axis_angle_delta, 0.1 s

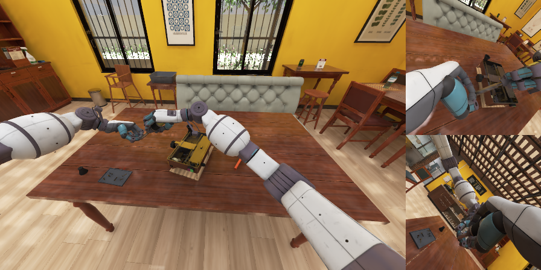R 763 252 276, 16 73 -67, -29 68 67, 23, tips 21 31 152, 33 74 154, 8 73 154. L 770 336 194, -40 -72 -57, -91 28 30, 0, tips 25 -49 133, 28 -65 136, 9 -55 79. Base. Head 0 38. Camera 217 0 662, 79 0 -62, 0 -100 0

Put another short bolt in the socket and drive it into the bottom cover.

right position: -0.1 -0.1 0.1; rotation: 0.01 -0.83 0.56 1.6; gripper: 0.7; thumb: 0.3 2.1 -0.6; index: -0.2 -1.3 -0.5; middle: 0.0 -0.5 -0.2
left position: 0.0 0.0 0.0; thumb: 0.1 -0.4 -0.2; index: 0.0 0.3 -0.1; middle: 0.0 0.0 0.0
base: 0.0 0.0 0.0
head: -0.1 0.1
